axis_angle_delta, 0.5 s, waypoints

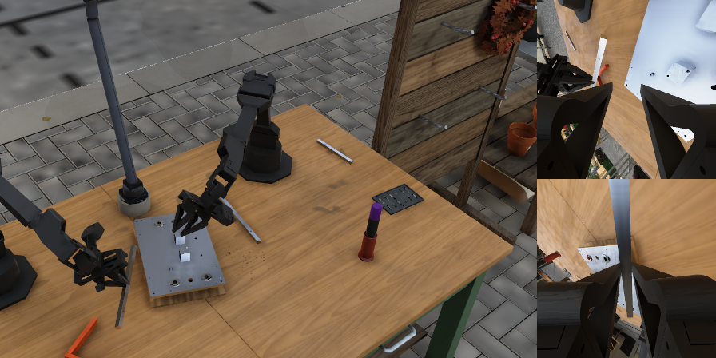R 361 -235 883, 12 60 -79, -53 -64 -56, 11. L 325 -40 925, -4 -71 -70, 8 70 -71, 32. Camera 1455 -764 2194, -58 52 -63, 63 77 7

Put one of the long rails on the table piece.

right position: -1.5 9.5 1.5; rotation: 0.40 -0.36 0.84 14.9; gripper: 0.1
left position: 0.0 -0.4 0.7; rotation: -0.14 -0.81 -0.57 10.3
